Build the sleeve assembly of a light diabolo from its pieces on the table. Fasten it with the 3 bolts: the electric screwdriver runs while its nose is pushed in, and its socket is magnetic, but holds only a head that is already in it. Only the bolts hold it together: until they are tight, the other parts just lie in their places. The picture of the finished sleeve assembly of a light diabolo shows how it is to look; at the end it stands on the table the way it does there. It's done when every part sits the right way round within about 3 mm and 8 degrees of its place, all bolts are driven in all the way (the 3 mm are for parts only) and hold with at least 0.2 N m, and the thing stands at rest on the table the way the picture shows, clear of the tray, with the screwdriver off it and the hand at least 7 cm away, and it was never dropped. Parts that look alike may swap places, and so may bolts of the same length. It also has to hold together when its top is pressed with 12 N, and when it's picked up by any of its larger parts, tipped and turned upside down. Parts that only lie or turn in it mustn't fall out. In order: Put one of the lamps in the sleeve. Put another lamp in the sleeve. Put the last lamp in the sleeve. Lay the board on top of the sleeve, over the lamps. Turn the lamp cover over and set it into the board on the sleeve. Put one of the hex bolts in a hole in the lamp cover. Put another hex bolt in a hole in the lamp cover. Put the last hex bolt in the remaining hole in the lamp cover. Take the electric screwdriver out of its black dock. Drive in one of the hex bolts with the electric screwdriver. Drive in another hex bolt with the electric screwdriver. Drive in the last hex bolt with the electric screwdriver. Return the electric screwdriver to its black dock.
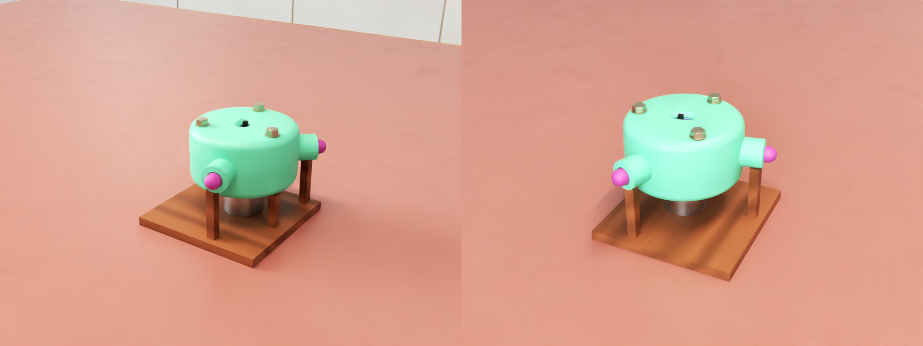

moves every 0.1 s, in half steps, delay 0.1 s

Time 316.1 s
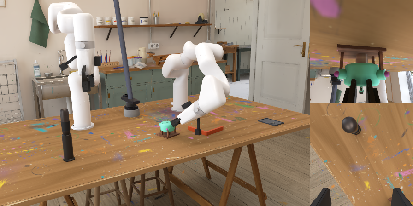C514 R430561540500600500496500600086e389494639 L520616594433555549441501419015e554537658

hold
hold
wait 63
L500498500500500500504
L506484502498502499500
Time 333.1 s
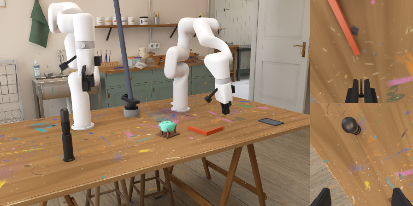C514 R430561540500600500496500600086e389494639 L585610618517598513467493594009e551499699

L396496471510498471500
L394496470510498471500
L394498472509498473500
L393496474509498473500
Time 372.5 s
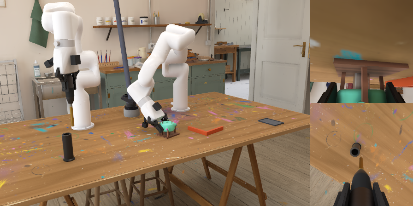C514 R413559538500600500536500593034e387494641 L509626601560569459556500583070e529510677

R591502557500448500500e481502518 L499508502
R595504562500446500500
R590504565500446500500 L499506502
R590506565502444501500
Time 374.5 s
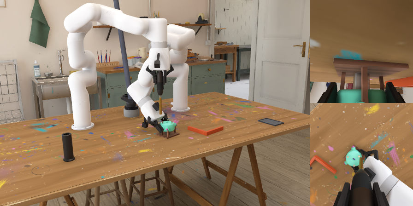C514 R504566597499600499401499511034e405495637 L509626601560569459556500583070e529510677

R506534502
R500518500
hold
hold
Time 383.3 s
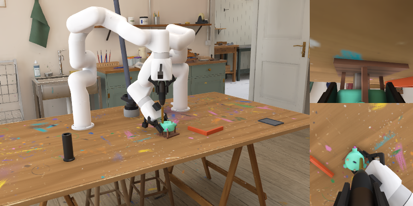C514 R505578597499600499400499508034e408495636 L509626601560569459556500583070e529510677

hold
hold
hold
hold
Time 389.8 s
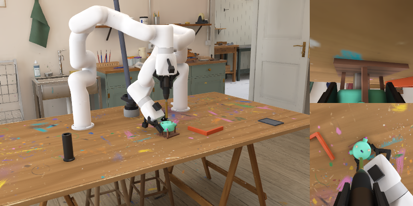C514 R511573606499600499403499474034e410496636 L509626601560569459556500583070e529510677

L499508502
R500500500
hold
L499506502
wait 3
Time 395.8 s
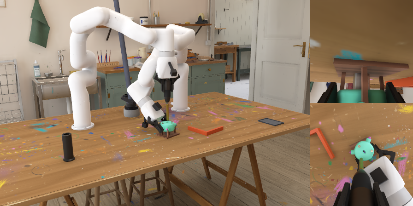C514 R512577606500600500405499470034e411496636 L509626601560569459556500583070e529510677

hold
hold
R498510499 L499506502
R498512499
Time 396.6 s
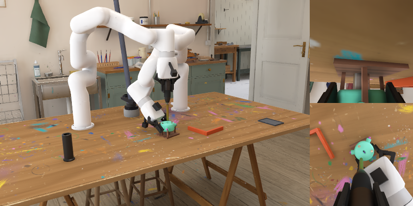C514 R512577606499600500405499469034e411496636 L509626601560569459556500583070e529510677

R498512501
hold
hold
L499508502
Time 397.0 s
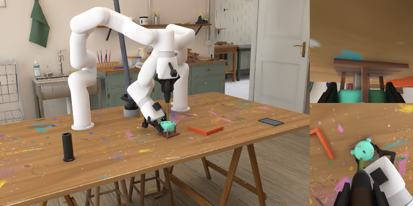C514 R512577606500600500405499470034e411496636 L509626601560569459556500583070e529510677

R500512500
hold
L501506502
hold
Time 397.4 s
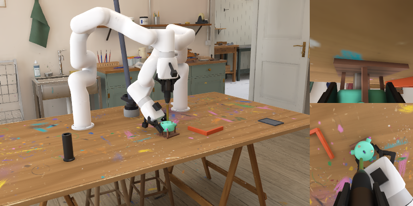C514 R512578606499600500405499470034e411496636 L509626601560569459556500583070e529510677

hold
R498512501
L499508502
hold
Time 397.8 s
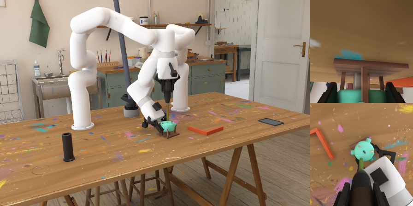C514 R512578606499600500405499470034e411496636 L509626601560569459557500582070e529510677

hold
R498512499
hold
hold
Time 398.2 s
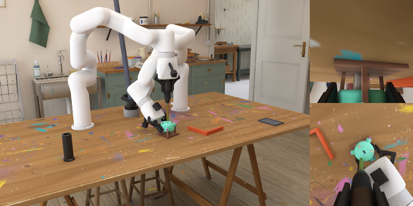C514 R512578606499600499405499470034e411496636 L509626601560569459557500582070e529510677

L499506502
hold
hold
hold
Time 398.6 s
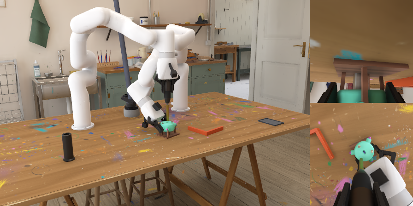C514 R512578606499600500405499470034e411496636 L509626601560569459557500582070e529510677

hold
L499508502
hold
R498512499
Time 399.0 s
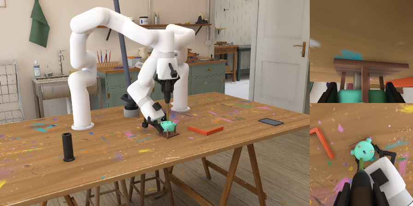C514 R512578606499600500405499468034e411496636 L509626601560569459557500582070e529510677

hold
L499506502
hold
hold
hold
L499508502
hold
hold
hold
L499506502
hold
hold
L499508502
hold
hold
hold
L499506502
hold
hold
hold
hold
L499508502
hold
hold
hold
hold
L499506502
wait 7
R500504500
R500490500
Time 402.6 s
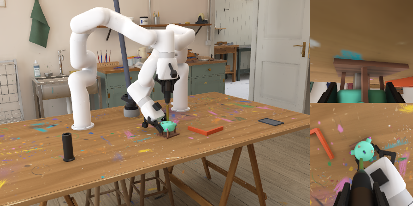C514 R512578606499600500405499469034e411496636 L509626601560569459557500582070e529510677

R501478498
R502468494
R511462480 L501508502
R518478461
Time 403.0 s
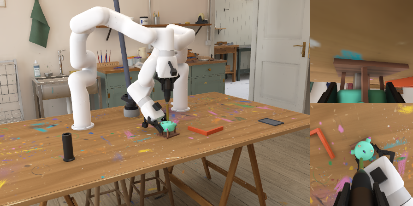C514 R512575606500600499405500469034e411496636 L509626601560569459557500583070e529510677

R521496452
R520500456
R517500474
R507502487
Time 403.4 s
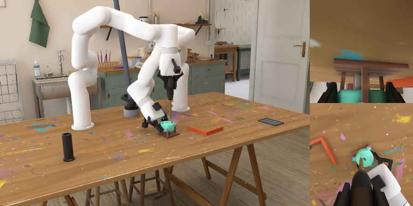C514 R516572598499600500405499470034e416498633 L509626601560569459557500583070e529510677

L501506502
hold
hold
L501508502
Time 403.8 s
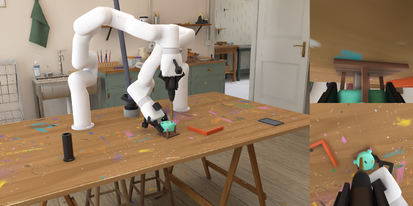C514 R517573596500600499405499470034e417498632 L509626601560569459557500582070e529510677

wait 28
R500504500
R500510500
R500510500500502500500
hold
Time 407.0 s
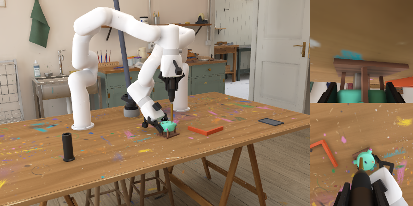C514 R517574596500600499405499470034e417498632 L509626601560569459557500582070e528510677

R500498500
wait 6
R500500500
R500504500
R500508500
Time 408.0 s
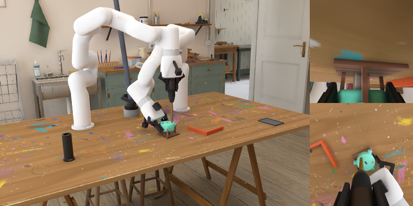C514 R517575596500600499404500470034e417498632 L509626601560569459557500582070e528510677

R500508500
R500512500
hold
R498512499
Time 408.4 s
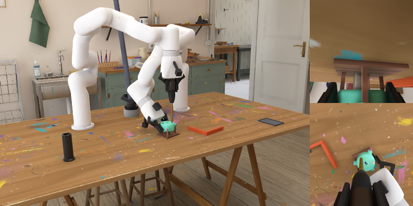C514 R517575596500600499404499470034e417498632 L509626601560569459557500582070e528510677

hold
R498512501
hold
R499508502
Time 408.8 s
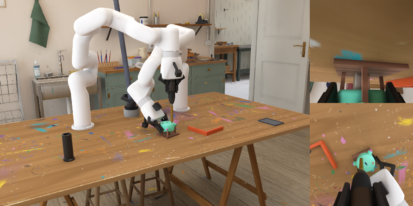C514 R517576596500600499404500470034e417498632 L509626601560569459557500582070e528510677

R499510502
hold
R499510502
hold
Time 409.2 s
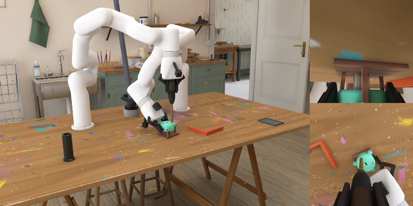C514 R517576596500600499404499470034e417498632 L509626601560569459557500582070e528510677

R499512502
hold
R498512501
hold
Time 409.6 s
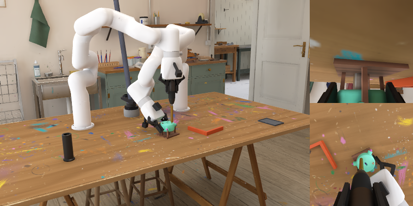C514 R517577596499600499404499470034e417499632 L509626601560569459557500582070e528510677

hold
hold
R499512502
hold
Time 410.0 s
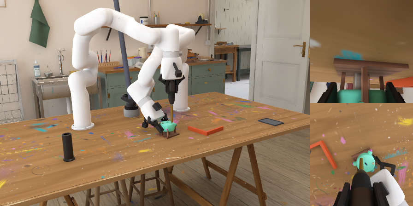C514 R517577596500600499405499470034e417498632 L509626601560569459557500582070e528510677

hold
R498512501
hold
hold
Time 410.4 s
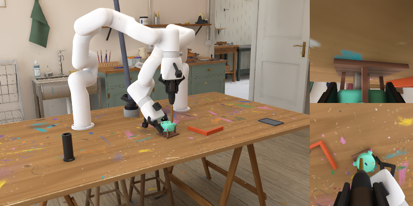C514 R517577596500600499405499470034e417499632 L509626601560569459557500582070e528510677

hold
hold
R499512502
hold
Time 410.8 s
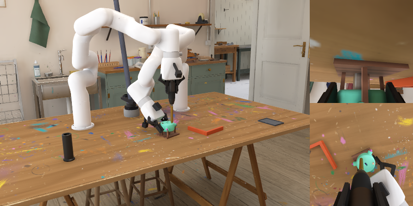C514 R517577596500600499404499470034e417499632 L509626601560569459557500582070e528510677

hold
R498512501
hold
R498512501
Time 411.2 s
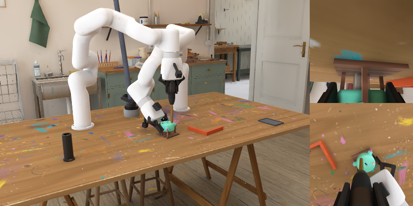C514 R517577596500600499405499470034e418499632 L509626601560569459557500582070e528510677

hold
hold
R498512501
hold
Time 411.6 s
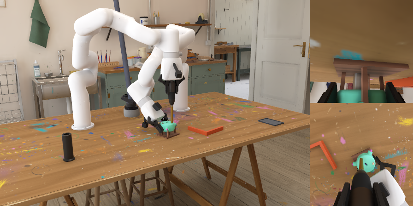C514 R517577596500600499404499470034e417499632 L509626601560569459557500582070e528510677

R498512501
R499512502
hold
hold
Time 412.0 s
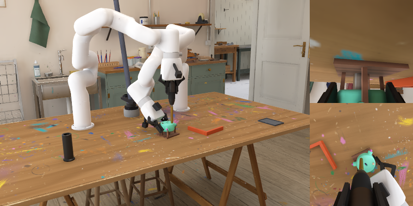C514 R517578596500600499404499470034e417499632 L509626601560569459557500582070e528510677

R498512501
hold
R498512501
hold
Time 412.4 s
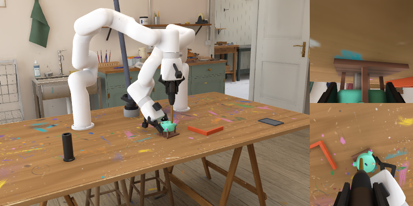C514 R517578596500600499405499470034e418499632 L509626601560569459557500582070e528510677

hold
hold
Re496500491
hold
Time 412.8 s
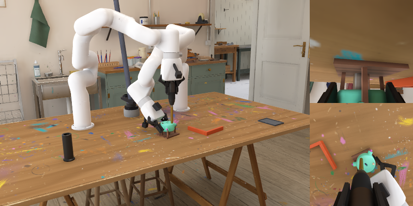C514 R517578596500600499405499470034e417499632 L509626601560569459557500582070e528510677

hold
R499512502
hold
hold
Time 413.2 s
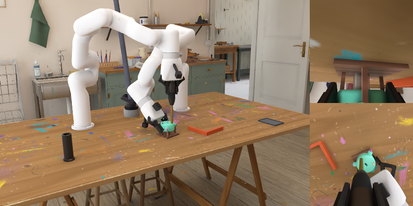C514 R517578596500600499404499470034e417499631 L509626601560569459557500582070e528510677

R498512501501498498500
hold
hold
hold
